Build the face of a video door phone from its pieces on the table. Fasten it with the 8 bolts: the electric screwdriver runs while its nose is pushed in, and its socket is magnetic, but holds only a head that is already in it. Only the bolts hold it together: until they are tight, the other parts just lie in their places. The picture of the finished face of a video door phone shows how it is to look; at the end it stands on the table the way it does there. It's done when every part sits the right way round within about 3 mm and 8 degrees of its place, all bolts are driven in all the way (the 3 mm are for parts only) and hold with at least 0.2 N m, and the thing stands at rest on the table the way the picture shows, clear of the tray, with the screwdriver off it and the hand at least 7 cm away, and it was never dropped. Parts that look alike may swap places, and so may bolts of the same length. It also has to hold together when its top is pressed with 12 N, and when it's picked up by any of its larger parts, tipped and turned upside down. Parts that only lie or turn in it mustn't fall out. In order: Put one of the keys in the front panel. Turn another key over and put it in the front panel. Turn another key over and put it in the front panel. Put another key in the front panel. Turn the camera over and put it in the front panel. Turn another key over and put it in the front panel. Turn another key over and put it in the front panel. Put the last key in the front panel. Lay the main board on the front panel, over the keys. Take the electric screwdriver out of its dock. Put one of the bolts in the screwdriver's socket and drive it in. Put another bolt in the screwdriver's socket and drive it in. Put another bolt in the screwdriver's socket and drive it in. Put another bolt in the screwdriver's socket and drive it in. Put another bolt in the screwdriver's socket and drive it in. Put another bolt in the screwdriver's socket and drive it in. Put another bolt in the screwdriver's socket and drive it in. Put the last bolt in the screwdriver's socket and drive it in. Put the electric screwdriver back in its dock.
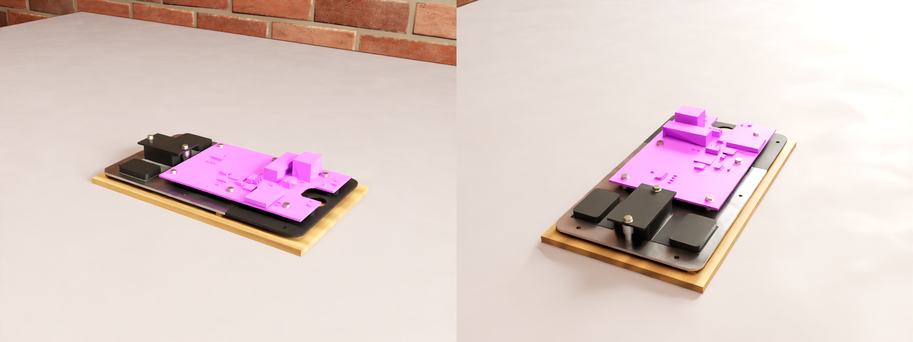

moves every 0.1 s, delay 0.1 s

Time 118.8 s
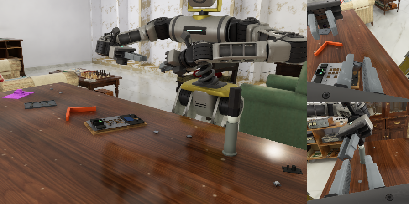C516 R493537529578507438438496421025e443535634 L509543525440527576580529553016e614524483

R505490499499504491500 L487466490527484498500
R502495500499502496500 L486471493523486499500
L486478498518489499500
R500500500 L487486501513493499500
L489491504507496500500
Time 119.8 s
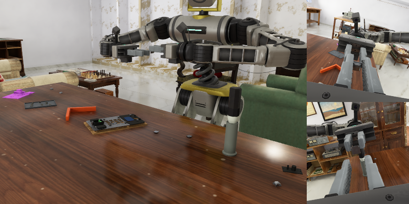C516 R494534528576500435435500424025e444537635 L500529524423500564564499577016e614529483

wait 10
R502500499
R505500497500500499500
R508500495
R510500492
R511500491
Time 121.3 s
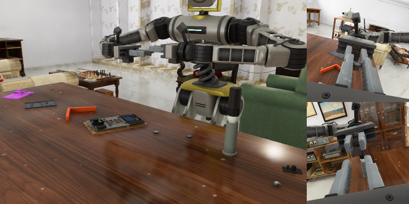C516 R497534526576499435435501424025e444538633 L500529524423500564564499577016e614529483

R510500492
R507500495
R504500497
hold
R501500499
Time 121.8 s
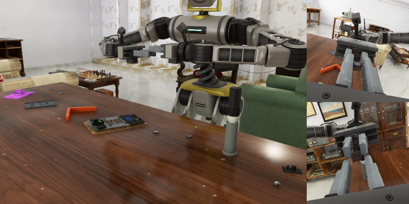C516 R501534524576499435435501424025e444538630 L500529524423500564564499577016e614529483

R500500500500500500488
R500500500
hold
hold
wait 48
L500500500500500501515
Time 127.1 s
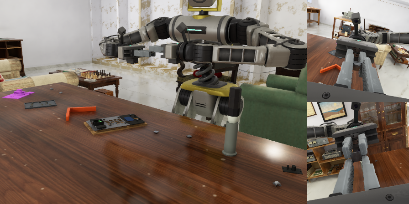C516 R501534524576499435435501424016e444538630 L500529524424500564564499576016e614529483

L500500500500500501508
L500500500500500500500
hold
L501500500
L504500497
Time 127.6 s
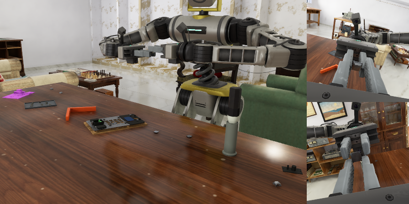C516 R501534524576499436436501424016e444538630 L500529524423500564564500577024e614529483

L508501493
L512502488500500499500
R499501500 L515504481499500497500
R497503502502500501500 L517508472499500494500
R493508504505498502500 L518513464498499490500e515485502
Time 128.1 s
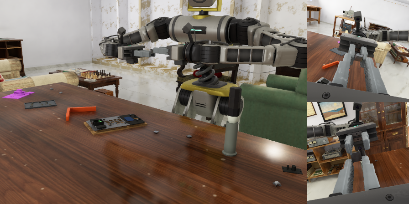C516 R500535524576500435435501424016e444538630 L506531516423504564564498577024e621527485

R488516506510496505500 L516520459497498486500
R483524507515495509500 L514525456497498483500
R479533508521494514500 L514529454497498481500
R476540508525494517500 L516530453496497480500
R474544508528496519500 L519531454495496479500
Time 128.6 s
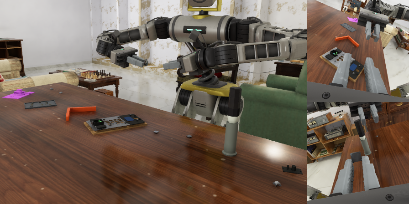C516 R492547527579528446441512420016e442531630 L514542495426527561559485579024e623521485

R473546509529498521500 L521530456495495479500
R470545509528501522500e498475479 L523530457495495479500e494489497
R469545508526503524500 L525530458495494479500
R469545509524505526500 L527529458494493479500
R470545509522507527500 L530529459494493479500
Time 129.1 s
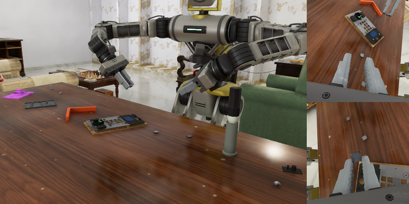C516 R477571532558577473433526430016e440519619 L526558471437559550543472586024e620516483

R469543508520509528500 L533528461494493480500
R470541507517510528500 L535529463493492481500
R473537506513509525500 L537530465493491481500e498494499
R478533505510508521500 L539530467492491481500
R484529504506506515500 L541529468492491481500
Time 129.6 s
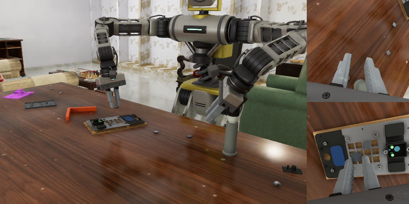C516 R461594536509600497413507451016e443514604 L546575449459585532516472595024e618514483

R490525503503503510500 L543528469492490482500
R496520502502501505500 L544526472491490483500
R500515501 L545525474490490483500
R501509500e501502497 L546525477490490484500
R501506501 L544524480491491485500e506500502
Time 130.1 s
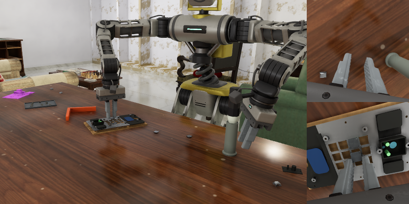C516 R458604537500600501412500453016e444517600 L570589435484598512492487599024e621515483

L539520483492492488500
L532515486493494490500
L524512491496496493500
L514506494497497496500
L506502497
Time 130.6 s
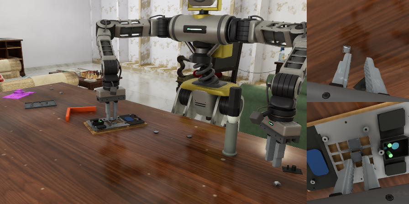C516 R458605537500600501412500453016e445516599 L585597428499600501480499598024e622515484

hold
hold
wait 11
R500501500
R500502500
R500503500
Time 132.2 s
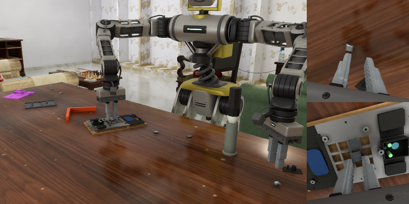C516 R458605537500600501412500453016e445516599 L586597428500600500480500598024e622515484

R500505500
R500505500
R500504500
R500502500500500500515
R500501500500500500505
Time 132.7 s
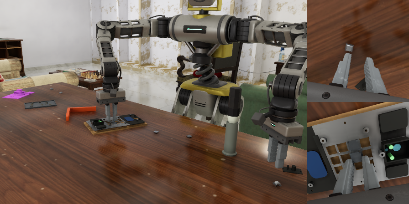C516 R458607537500600501412501453031e445517599 L586597428500600500480500598024e622515484

hold
hold
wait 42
L500501499
L500503498
L498507496
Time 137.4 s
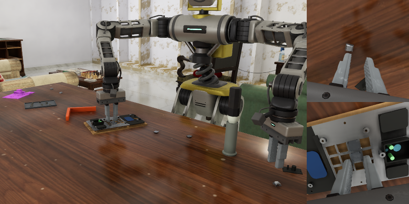C516 R458607537500600501412500453021e445517599 L586597428500600500480500598024e622515484

L496512492
L495517489
L496519489
L497518492
L499515496
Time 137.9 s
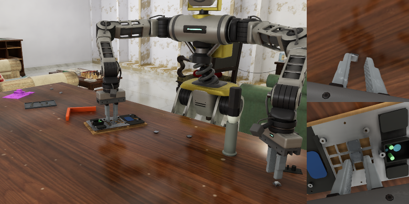C516 R458607537500600501412500453021e445517599 L584605423500600500480500598024e613522482

L500512498
L501509499
L500506500
hold
hold
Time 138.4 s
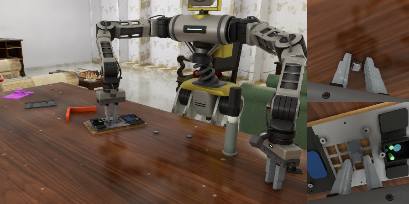C516 R458607537500600501412500453021e445517599 L584610423500600500480500598024e611524482

L500500500500500500488
hold
hold
L500500500
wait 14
R500499500 L500499500
R500495500 L500496500
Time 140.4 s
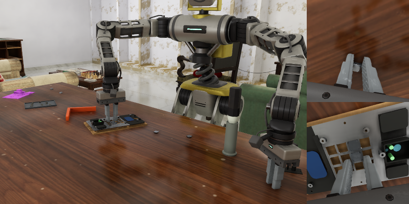C516 R458607537500600501412500453021e445517599 L584610423500600500480500598016e611524482

R500490500 L500491500
R501482500499500498500 L499484501500501500500
R504475500498498495500 L496477504501501501500
R509467499496496490500 L492470509502502504500
R515462498494494484500 L488466514503503506500
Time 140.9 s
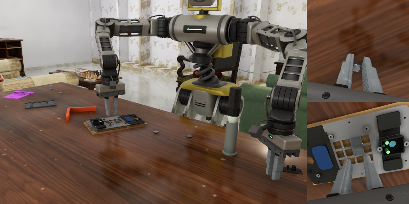C516 R459598537505600498413504452021e444514602 L582602424498600501481499598016e614520482

R521460495490492478500 L482463521504505509500
R526460494487491474500 L477462526505506511500
R528459494484490472500 L475463529506507513500
R529457493480491472505 L473465532507507514500e519489508
R529457493477493473500 L472465534507508515500
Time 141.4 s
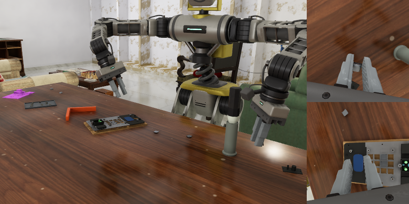C516 R473574534552583478430526433022e440516617 L570581438478597511494487599016e628511486

R528456494475495474500 L470464535506508516500
R527456494474497476500 L470465535506508516500
R525455494472500478500 L470465535506508516500
R523455494471503479500 L469466536506508516500
R521457495472505481500 L468468537506508516500
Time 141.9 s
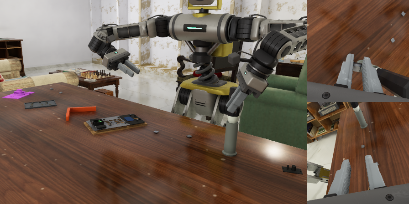C516 R487550531578536450442515420026e441525630 L554562457454585526514478597016e635510489

R518462496475506484503 L468469537506508517500
R515468497479506487500 L469470537505507518500
R511478497485505491495 L469472538505507518500
R507487498491504494500 L469473539505508519500
R504494499 L468475540506508519500
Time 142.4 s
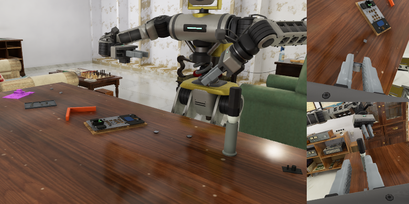C516 R493535529577501436436501423025e444534636 L538547477435564541534477591016e637511490

L468476540506507519500e496501498
L467477540505507520500
L467478540505507521500
L467481541505507521500
L467483541505506521500e483510491
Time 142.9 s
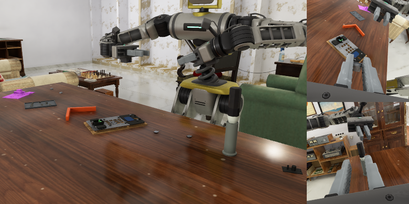C516 R494535529576500435435501424025e444534636 L522536497424536554552484584016e634512489

Re496501499 L468486541504506520500
L468488539504505519500
L471490536504505517500
R500500500 L475493531503504513500
L480496523502502508500e478512495
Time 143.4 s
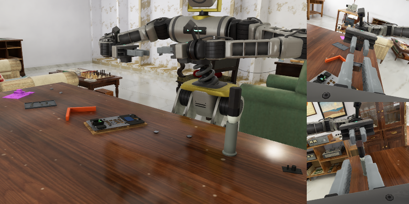C516 R494534529576500435435501424025e443534636 L505529519423504564564498577016e619523484

L484498516501501505500
L490500509
L495500505
L498500502
hold
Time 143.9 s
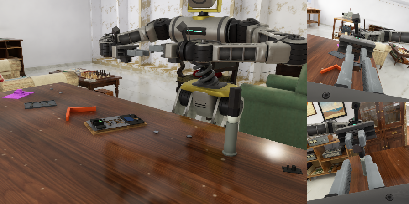C516 R494534529576500435435501424025e443535636 L500528524424500564564500576016e614525482

hold
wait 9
R502500498
R504500496499500500500
R507499493
R510499491
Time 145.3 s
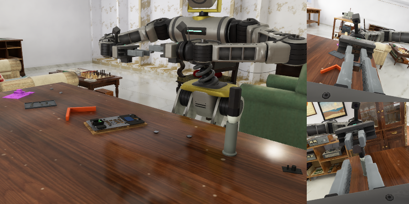C516 R495535528576500435435500424025e443535635 L500528524424500564564500576016e614525482

R511499491499500500500
R510499492
R507500494
R505500497
hold
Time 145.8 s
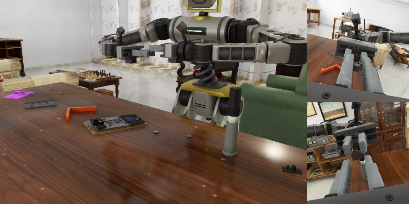C516 R500534524576499436436500424025e443537630 L500528524424500564564500576016e614525482

hold
R500500499500500500488
hold
R500500500
hold
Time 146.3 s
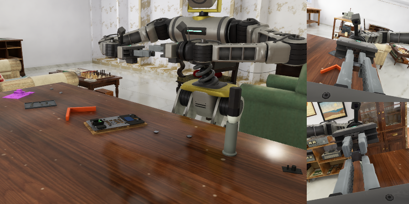C516 R500534524576499435435500424016e443537630 L500528524424500564564500576016e614525482

hold
hold
hold
hold
hold
hold
hold
hold
hold
hold
hold
R500500500
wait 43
L500500500500500500515
L500500500500500500509
hold
hold
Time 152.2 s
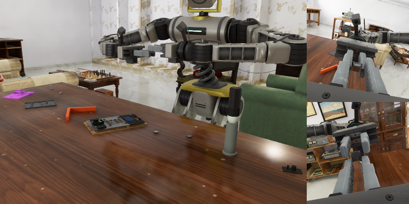C516 R500534524576499436436500424016e443537630 L500528524424500564564500576025e614525482

L501500499
L503501497
L507501494
L513501489501500498500
R499501500 L518503483503499495500
R497502501500499502500 L520508475505499490500
